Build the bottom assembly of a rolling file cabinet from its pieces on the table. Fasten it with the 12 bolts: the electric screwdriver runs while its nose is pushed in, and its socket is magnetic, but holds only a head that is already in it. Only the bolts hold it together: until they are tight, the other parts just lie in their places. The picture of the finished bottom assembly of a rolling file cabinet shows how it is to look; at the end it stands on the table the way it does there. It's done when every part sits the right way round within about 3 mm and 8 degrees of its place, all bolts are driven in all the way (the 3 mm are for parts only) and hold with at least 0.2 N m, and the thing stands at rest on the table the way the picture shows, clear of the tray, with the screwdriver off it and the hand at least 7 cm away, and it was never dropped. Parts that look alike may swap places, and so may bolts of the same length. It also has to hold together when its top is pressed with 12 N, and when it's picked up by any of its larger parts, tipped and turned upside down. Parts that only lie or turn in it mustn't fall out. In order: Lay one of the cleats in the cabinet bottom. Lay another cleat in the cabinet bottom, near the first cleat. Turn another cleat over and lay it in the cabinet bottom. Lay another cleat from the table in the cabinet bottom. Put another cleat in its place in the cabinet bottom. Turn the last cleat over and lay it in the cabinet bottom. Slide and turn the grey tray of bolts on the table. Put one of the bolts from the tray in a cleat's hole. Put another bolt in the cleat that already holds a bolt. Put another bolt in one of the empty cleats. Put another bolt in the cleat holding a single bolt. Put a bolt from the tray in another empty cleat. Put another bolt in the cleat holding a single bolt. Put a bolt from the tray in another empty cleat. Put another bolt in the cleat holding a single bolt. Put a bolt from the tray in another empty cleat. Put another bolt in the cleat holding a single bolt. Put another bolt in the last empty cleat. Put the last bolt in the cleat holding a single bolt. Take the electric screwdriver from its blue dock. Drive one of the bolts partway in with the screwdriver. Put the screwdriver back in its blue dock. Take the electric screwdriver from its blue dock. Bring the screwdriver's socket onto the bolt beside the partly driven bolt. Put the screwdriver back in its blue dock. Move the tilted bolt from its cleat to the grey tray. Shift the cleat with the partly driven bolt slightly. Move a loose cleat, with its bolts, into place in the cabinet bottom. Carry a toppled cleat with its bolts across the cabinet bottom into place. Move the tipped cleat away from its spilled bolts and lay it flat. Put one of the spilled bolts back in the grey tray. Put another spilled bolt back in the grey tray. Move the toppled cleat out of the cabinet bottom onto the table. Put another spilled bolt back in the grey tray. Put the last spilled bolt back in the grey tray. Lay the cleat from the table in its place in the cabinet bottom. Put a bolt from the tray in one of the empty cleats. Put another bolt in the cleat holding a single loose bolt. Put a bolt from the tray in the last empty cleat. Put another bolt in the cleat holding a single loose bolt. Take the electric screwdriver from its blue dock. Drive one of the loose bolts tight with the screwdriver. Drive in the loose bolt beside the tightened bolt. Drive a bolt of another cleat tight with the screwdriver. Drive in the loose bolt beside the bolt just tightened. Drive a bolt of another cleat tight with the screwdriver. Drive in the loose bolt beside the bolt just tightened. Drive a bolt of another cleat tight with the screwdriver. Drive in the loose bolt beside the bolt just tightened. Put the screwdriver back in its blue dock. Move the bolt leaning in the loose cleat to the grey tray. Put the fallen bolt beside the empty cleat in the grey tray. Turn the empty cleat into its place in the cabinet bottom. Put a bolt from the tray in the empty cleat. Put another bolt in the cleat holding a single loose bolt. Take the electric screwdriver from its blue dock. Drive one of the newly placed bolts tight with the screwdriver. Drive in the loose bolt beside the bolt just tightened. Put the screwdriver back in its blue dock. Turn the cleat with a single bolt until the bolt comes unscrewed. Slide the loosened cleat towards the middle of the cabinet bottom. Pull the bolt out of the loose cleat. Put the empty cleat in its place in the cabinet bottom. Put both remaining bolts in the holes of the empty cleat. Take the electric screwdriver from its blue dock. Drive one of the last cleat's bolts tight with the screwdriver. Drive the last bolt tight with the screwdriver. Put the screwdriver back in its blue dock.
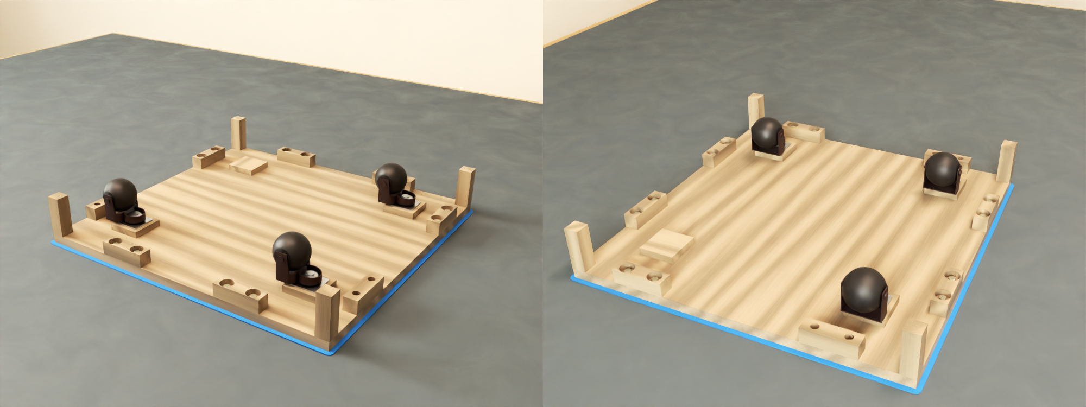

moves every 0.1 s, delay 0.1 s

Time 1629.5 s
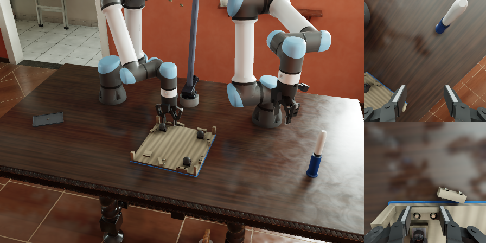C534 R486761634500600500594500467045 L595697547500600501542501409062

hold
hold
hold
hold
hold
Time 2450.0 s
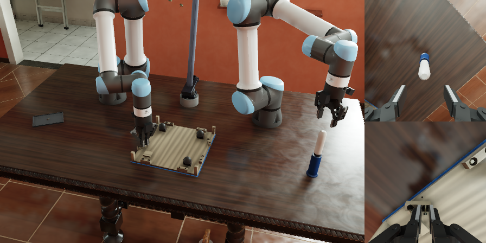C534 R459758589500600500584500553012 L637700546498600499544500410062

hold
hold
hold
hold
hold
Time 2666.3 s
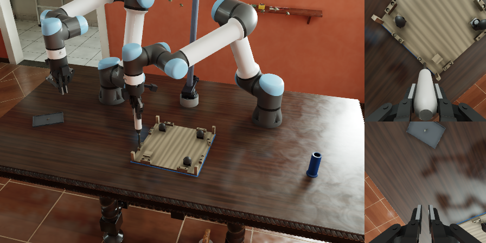C534 R373701607500600500570500571011 L454718585501600500544499410029

L500507500
L500506500
L501506500
hold
L501507500
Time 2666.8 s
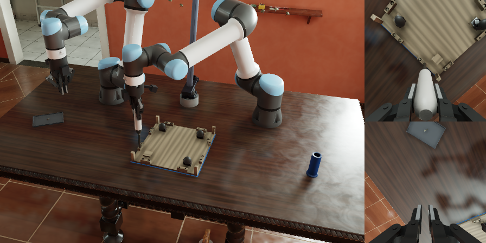C534 R373701607500600500570500571011 L454719585501600500544500410029

hold
L501507501
hold
hold
L501508500
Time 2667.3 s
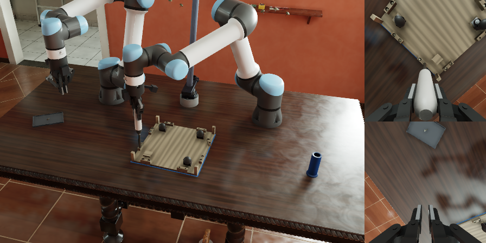C534 R373701607500600500570500571011 L454719585501600500544499410029

hold
hold
L501507501
hold
hold
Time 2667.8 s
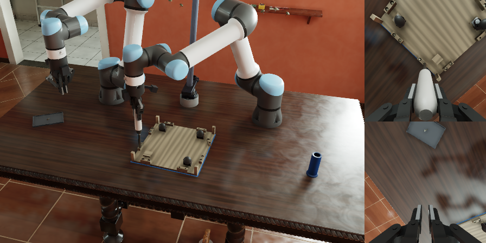C534 R373701607500600500570500571011 L454719585500600500544499410029

L501508500
hold
hold
L501507501
hold
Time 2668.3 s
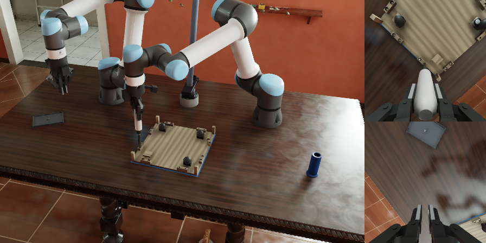C534 R373701607500600500570500571011 L454720585500600500544500410029

hold
L501507500
hold
hold
L500508501
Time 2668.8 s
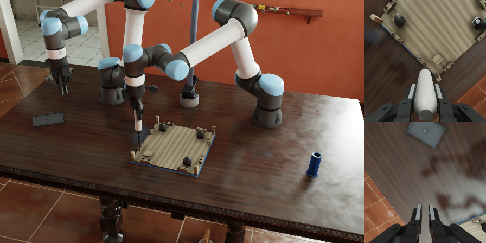C534 R373701607500600500570500571011 L454720585500600500544500410029

hold
L501507500
L501507500501500500500
hold
hold
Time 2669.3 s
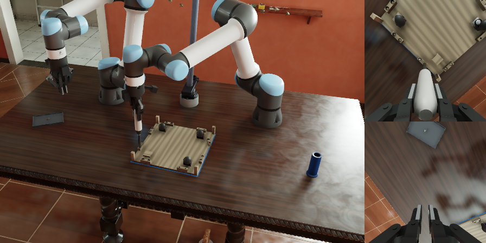C534 R373701607500600500570500571011 L454720585501600500545500411029

L501508501
hold
L501507501
hold
hold
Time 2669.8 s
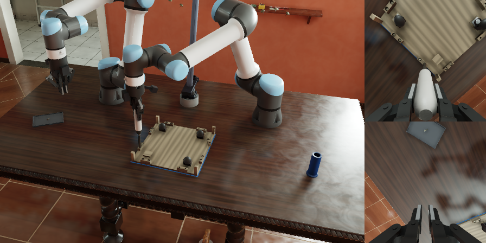C534 R373701607500600500570500571011 L454720585500600500544500410029

hold
L501508501
hold
hold
hold
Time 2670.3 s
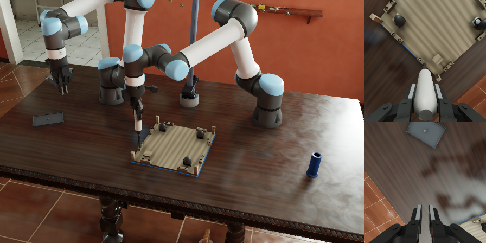C534 R373701607500600500570500571011 L454720585500600500544500410029

hold
hold
hold
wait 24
L501505501
L501500501
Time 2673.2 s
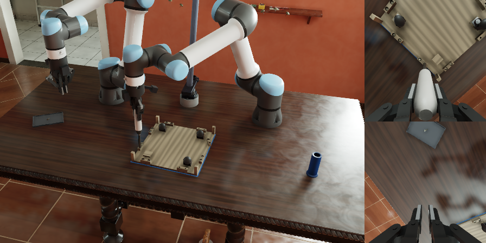C534 R373701607500600500570500571011 L454720585500600500544500410029

L501494501
L501490501
L501487503
L500487505
L499492509
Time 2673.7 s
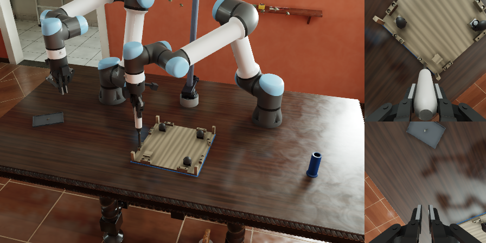C534 R373701607500600500570500571011 L454715586501600500544500410029

L499494511
L499496509
hold
L500499501
hold
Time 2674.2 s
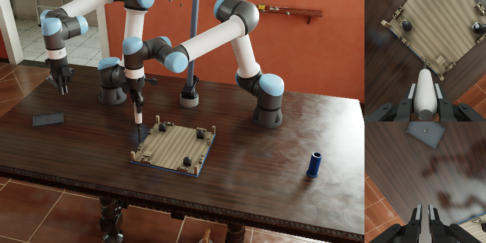C534 R373701607500600500570500571011 L454714590501600500544500410029

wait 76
L501500501
L502501502
L504503503
L505504504
L504503503
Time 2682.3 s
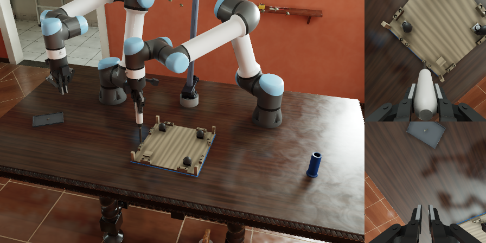C534 R373701607500600500570500571011 L455715591501600500544500410029

L502502501
L501502500
L500502500
L499501500
L499501500
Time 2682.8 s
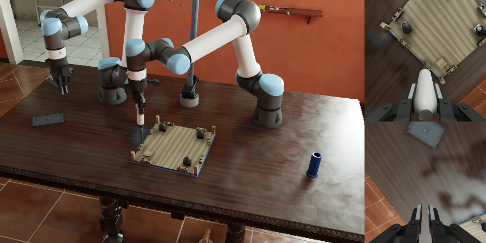C534 R373701607500600500570500571011 L456716591501600500544500410029

L500501499
L500501499
L500501499
L500501500
hold
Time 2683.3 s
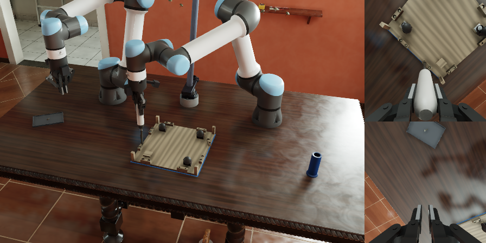C534 R373701607500600500570500571011 L456717591501600500544500410029

hold
hold
hold
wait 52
L500504500
L500508500
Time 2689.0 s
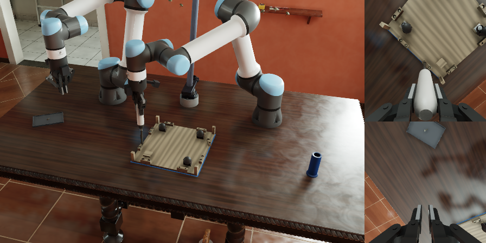C534 R373701607500600500570500571011 L456717591501600500544500410029

hold
L500505500
L501504500
L501505500
L501505500
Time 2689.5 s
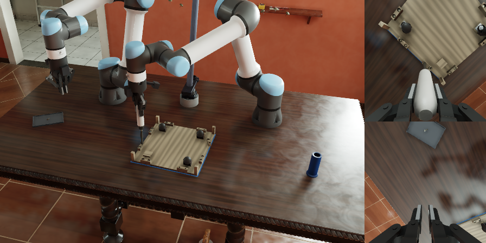C534 R373701607500600500570500571011 L456718591501600500544500410029

L500506500
hold
L501506500
hold
L501507500
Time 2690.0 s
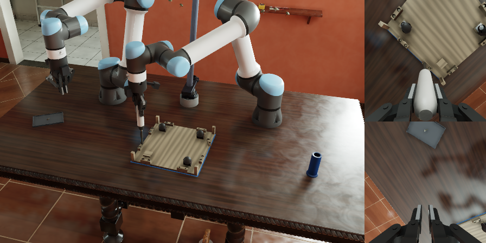C534 R373701607500600500570500571011 L456719591500600500544500410029

hold
hold
hold
hold
hold
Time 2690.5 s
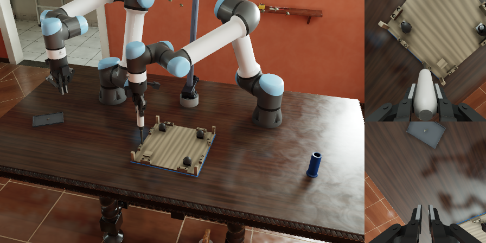C534 R373701607500600500570500571011 L456719591500600500544500410029

hold
hold
hold
L500507500
hold
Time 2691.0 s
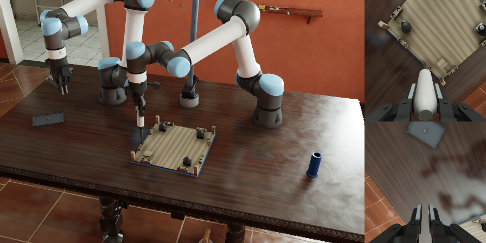C534 R373701607500600500570500571011 L456719591500600500544500410029

hold
L501506501
hold
hold
L501507500
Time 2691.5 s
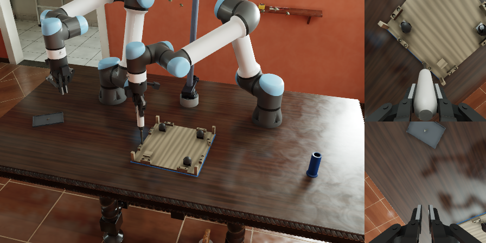C534 R373701607500600500570500571011 L456719591500600500544500410029

hold
hold
hold
hold
hold
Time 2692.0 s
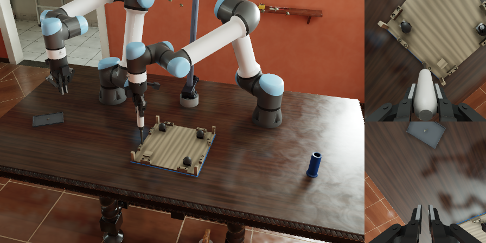C534 R373701607500600500570500571011 L456719591500600500544500410029

hold
hold
L500507500
hold
hold
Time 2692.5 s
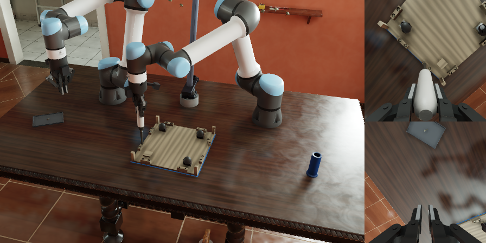C534 R373701607500600500570500571011 L456719591501600500544500410029

hold
hold
hold
hold
hold
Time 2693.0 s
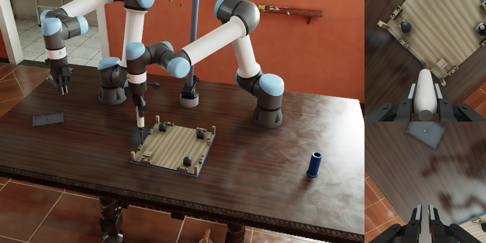C534 R373701607500600500570500571011 L456720591501600500544500410029

hold
hold
hold
hold
L501506500
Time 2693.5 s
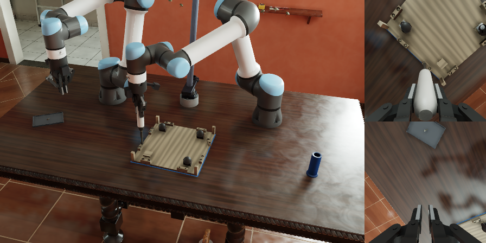C534 R373701607500600500570500571011 L456720591501600500544500410029

L501507500
hold
hold
hold
hold
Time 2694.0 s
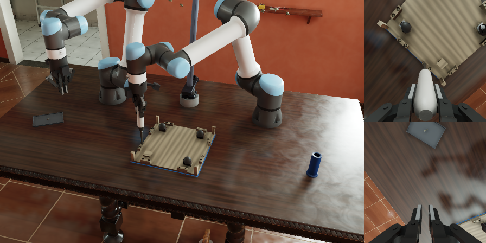C534 R373701607500600500570500571011 L456720591500600500544500410029

hold
hold
hold
hold
hold
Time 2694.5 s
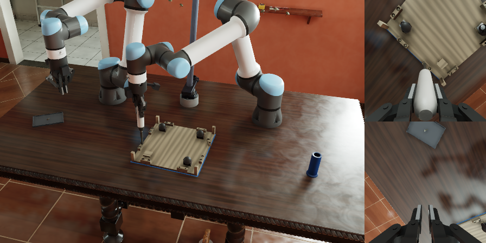C534 R373701607500600500570500571011 L456720591500600500544500410029

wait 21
L501505500
L501501501
L500496501
L500491500
L500488499
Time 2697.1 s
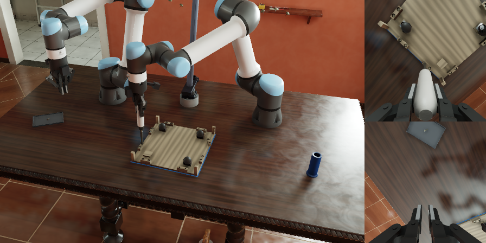C534 R373701607500600500570500571011 L456719591500600500544500410029

L498485499
L496489499
L494493498499500499500
L493495498
L495497499
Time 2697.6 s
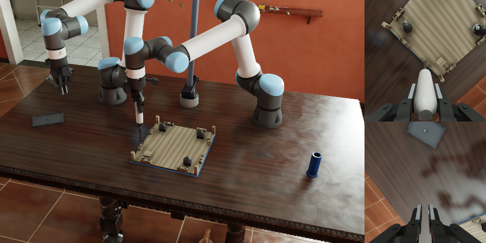C534 R373701607500600500570500571011 L454714590501600499544499410029

hold
hold
hold
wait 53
L501499500
L505498500
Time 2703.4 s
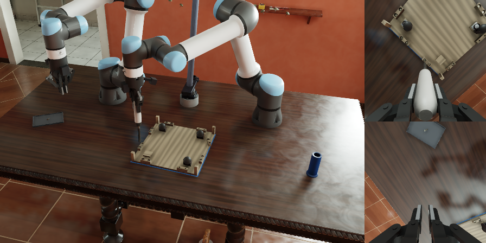C534 R373701607500600500570500571011 L453713590501600499544499410029

L511497500
L520495500
L530493501
L540490502
L547490502
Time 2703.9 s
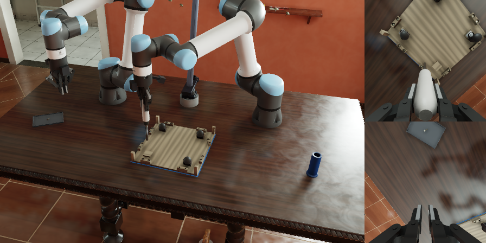C534 R373701607500600500570500571011 L467711591501600499544499410029

L550491502
L551492502
L551494502
L550497502
L550501500
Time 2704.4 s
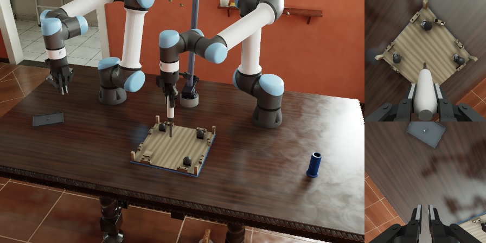C534 R373701607500600500570500571011 L494708592500600499544499410029

L551503499
L551505501
L550505502
L544506502
L535506501
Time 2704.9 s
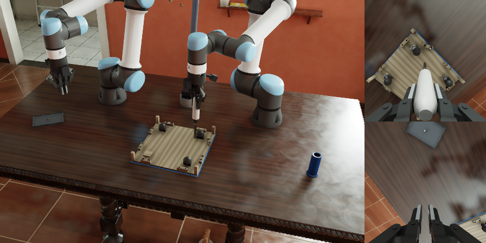C534 R373701607500600500570500571011 L520711592500600500544500410029

L525504500
L516502500
L508500500
hold
L500499500
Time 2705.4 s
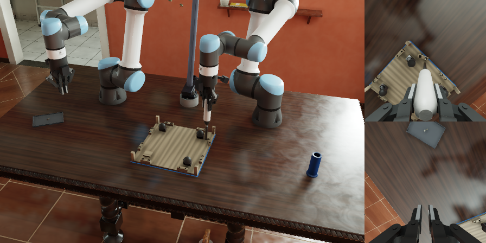C534 R373701607500600500570500571011 L528712592501600499544499410029

hold
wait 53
L501499500
L505497498
L510495496
L518492493
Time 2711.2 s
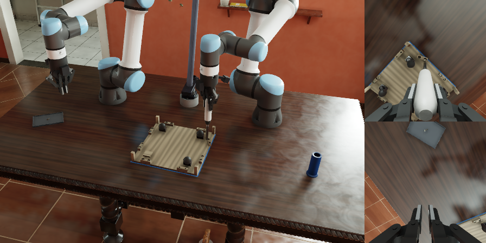C534 R373701607500600500570500571011 L530711592501600500544499410029

L526489489
L534485485
L540484484
L544482483
L545481482
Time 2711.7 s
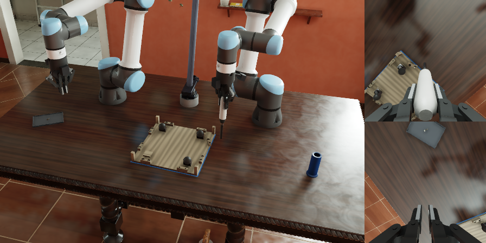C534 R373701607500600500570500571011 L549704584500600500544500410029

L546481481
L546483481
L546485480
L546486480
L548488480
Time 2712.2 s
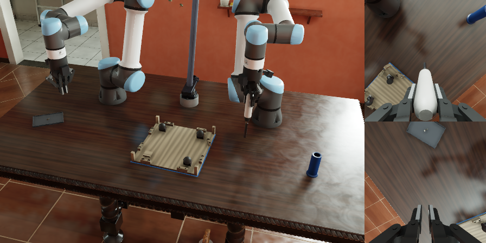C534 R373701607500600500570500571011 L573696574500600500544500410029

L549489479
L549490479
L549492479
L550494478
L549496479
